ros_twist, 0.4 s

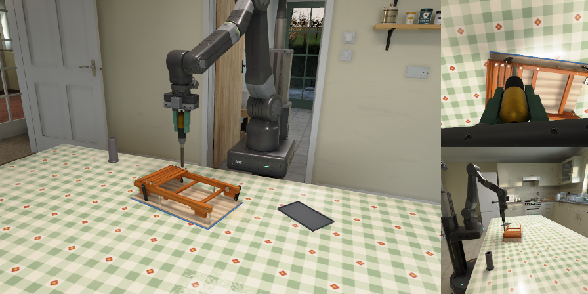R 429 -209 221, 0 0 -100, 2 100 0, 29. Base. Camera 1383 274 504, -90 -32 -31, -34 94 3

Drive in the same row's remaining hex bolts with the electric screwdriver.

twist: {linear: {x: 0.001, y: 0.001, z: -0.006}, angular: {x: 0.00, y: 0.00, z: 0.00}}
gripper: {position: 0.019}
cmd_vel: {linear: {x: 0.000, y: 0.000}, angular: {z: 0.000}}
